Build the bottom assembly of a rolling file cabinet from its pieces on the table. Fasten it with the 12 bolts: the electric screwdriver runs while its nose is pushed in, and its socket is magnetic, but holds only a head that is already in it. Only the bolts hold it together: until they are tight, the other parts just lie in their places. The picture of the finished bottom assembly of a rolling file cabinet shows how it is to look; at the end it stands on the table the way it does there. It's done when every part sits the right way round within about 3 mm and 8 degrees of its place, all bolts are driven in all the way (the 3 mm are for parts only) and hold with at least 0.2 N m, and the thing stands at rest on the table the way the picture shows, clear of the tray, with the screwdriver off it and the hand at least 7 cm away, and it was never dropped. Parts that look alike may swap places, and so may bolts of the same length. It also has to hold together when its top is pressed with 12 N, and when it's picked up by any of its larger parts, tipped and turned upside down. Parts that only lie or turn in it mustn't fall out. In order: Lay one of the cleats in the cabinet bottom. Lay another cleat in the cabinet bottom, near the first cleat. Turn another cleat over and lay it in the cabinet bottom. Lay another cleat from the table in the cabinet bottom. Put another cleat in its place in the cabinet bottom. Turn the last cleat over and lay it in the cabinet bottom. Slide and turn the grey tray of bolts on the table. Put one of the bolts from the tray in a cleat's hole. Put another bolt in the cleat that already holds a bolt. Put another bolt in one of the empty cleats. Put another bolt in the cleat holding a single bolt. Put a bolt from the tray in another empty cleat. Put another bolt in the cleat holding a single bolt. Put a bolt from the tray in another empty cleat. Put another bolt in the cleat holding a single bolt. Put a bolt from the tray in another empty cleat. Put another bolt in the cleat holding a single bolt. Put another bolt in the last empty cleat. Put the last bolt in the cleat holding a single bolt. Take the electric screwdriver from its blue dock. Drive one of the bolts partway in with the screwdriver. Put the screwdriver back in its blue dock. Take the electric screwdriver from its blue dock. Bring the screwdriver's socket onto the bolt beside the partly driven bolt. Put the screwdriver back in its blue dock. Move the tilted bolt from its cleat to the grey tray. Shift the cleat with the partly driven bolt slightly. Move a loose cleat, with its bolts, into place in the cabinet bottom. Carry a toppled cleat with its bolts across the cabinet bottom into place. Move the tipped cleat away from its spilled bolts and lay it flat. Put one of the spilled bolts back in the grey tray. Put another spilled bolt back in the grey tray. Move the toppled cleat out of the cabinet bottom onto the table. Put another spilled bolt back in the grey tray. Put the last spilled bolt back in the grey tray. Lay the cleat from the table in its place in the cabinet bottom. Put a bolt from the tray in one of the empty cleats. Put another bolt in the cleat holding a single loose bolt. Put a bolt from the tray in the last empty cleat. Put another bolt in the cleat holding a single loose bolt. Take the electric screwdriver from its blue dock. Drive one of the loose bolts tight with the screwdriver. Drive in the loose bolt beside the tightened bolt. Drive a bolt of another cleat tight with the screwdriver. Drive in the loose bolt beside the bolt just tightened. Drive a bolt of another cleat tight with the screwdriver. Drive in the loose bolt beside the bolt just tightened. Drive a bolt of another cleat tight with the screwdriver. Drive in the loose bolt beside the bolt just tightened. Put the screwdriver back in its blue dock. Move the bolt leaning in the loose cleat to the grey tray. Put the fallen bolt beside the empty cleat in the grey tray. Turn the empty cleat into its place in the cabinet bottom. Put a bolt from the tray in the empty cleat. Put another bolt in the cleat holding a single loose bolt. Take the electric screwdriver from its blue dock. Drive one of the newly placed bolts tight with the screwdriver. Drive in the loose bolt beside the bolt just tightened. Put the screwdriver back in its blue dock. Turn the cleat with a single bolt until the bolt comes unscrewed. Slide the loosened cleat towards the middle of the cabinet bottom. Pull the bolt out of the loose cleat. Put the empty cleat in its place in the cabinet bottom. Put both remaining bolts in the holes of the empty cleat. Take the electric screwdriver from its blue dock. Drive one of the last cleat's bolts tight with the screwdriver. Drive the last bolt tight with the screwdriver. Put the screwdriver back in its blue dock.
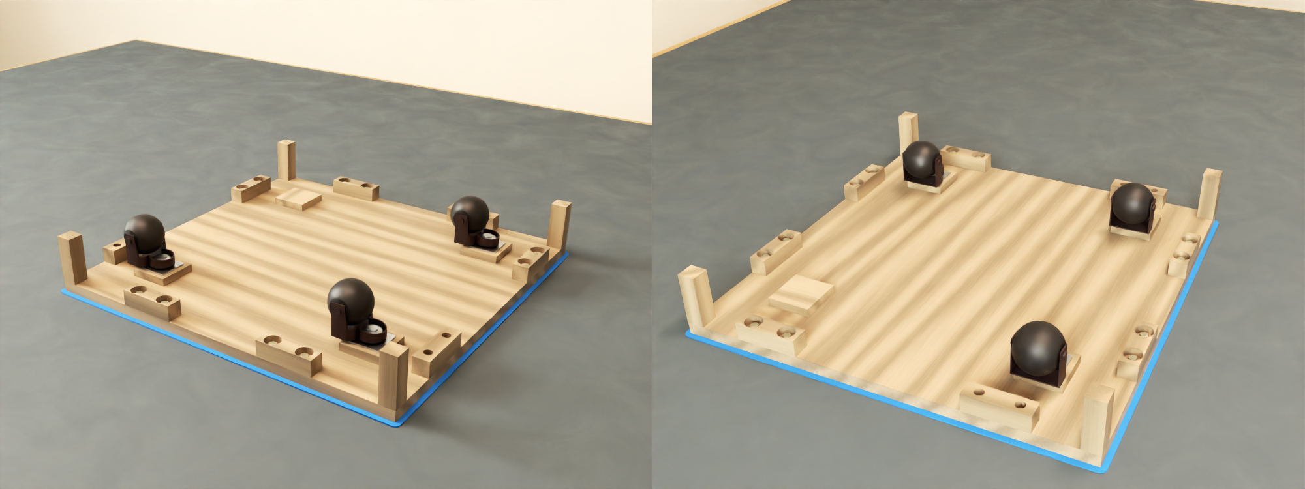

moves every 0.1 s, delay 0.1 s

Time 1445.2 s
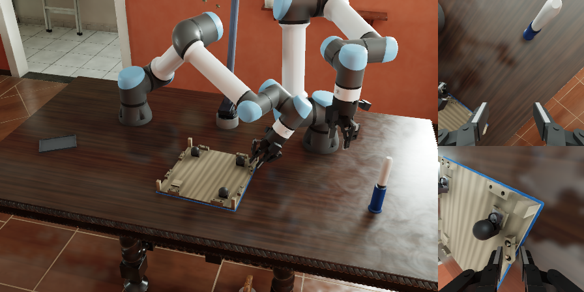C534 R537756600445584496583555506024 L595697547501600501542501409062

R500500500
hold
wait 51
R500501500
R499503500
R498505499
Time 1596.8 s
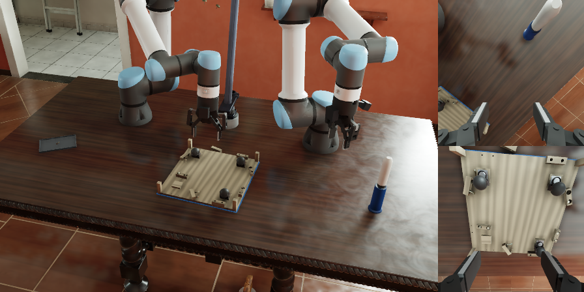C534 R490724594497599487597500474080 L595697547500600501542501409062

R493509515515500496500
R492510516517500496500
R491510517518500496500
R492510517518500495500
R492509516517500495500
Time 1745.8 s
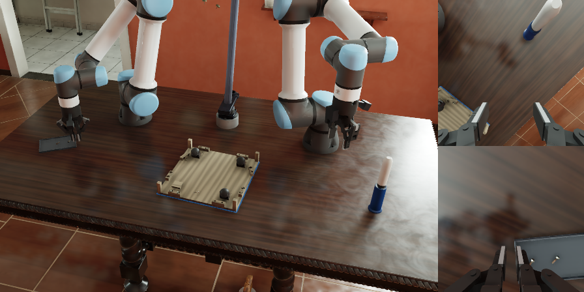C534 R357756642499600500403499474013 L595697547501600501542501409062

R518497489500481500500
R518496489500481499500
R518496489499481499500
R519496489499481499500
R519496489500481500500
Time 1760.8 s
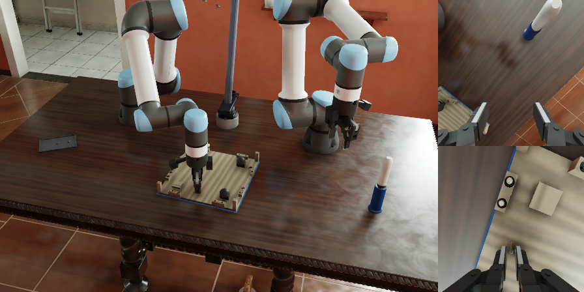C534 R482760566500600500497500600012 L595697547500600501542501409062

R500505500
R500504501
hold
R500500500
hold
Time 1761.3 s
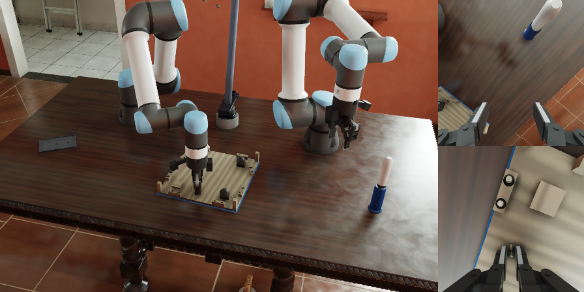C534 R482762566500600500497500600012 L595697547500600501542501409062

hold
hold
hold
hold
hold
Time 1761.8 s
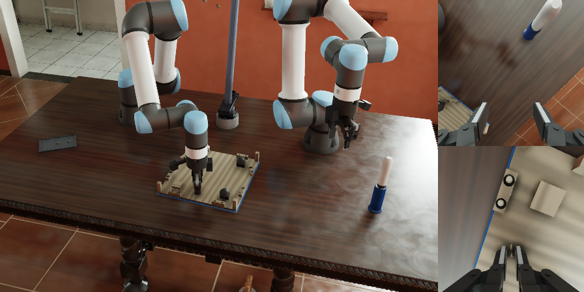C534 R482762566500600500497500600012 L595697547500600501542501409062

hold
hold
hold
R500499500500500500488
hold
hold
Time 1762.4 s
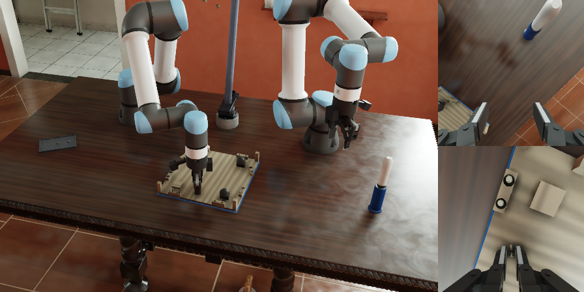C534 R482761566500600500497500600006 L595697547500600501542501409062

hold
hold
hold
hold
hold
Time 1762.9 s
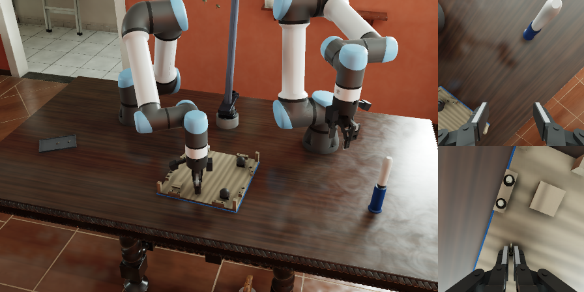C534 R482761566500600500497500600006 L595697547500600501542501409062

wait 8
R500499500
R500496500
R499491501
R496486502500501500500
R490484505500503500500
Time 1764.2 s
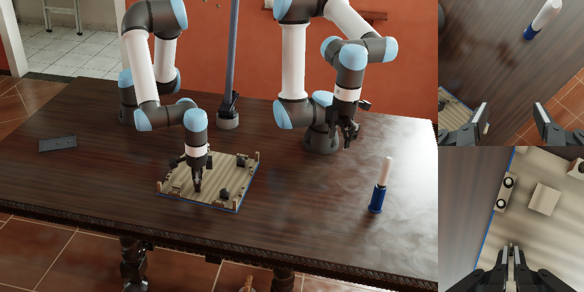C534 R482758566500600499498501600006 L595697547500600501542501409062

R481484509501506500500
R471487513501509500500
R463489516500512500500
R457491519500514500500
R454493521501515500500
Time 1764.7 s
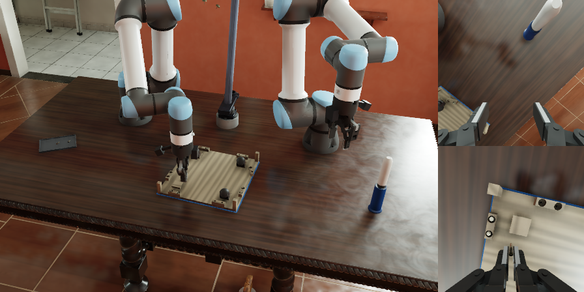C534 R465751574501600499516501599006 L595697547500600501542501409062

R453495522501516501500
R452496522501516501500
R452496523501516501500
R452495523501516501500
R452496523501516501500
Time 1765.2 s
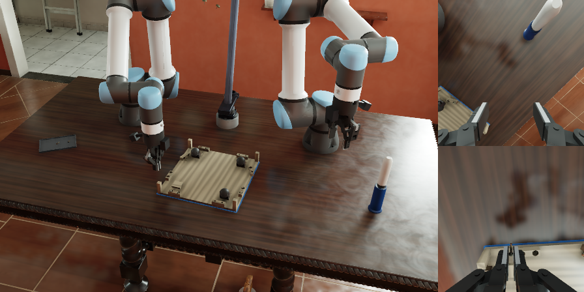C534 R439748586501600499545500589006 L595697547500600501542501409062

R452498524501515501500
R451499525501516501500
R451499525501516501500
R450499524501516501500
R450500523500516501500
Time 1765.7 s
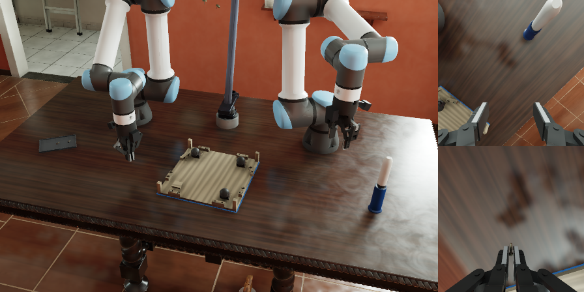C534 R413747600501600499569500572006 L595697547500600501542501409062

R451501523500515501500
R452502522501515501500
R452503522501516501500
R452503523501516501500
R451503523501516501500
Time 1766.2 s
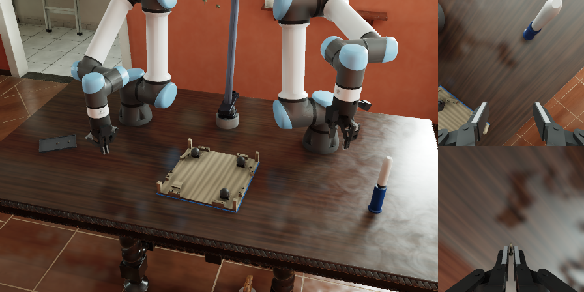C534 R387749612501600499587500549006 L595697547500600501542501409062

R451503522501516501500
R451504522501516501500
R452505522501516501500
R452506522501515501500
R452507523501515502500
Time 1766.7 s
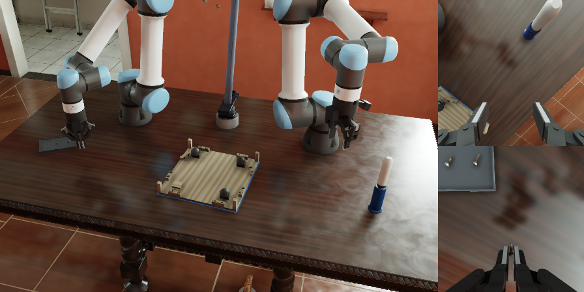C534 R361751625501600499598499522006 L595697547500600501542501409062

R452509524500516501500
R452510524500516501500
R452511523501516501500
R452511522501516501500
R456510521501514501500
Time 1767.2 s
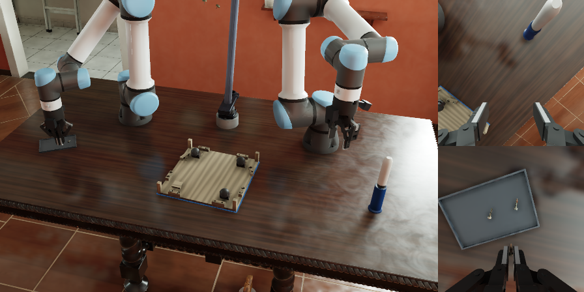C534 R336756638501600499600499492006 L595697547500600501542501409062

R462508518500512501500
R470506513500510501500
R479504509501507501500
R488502505501504501500
R495501502
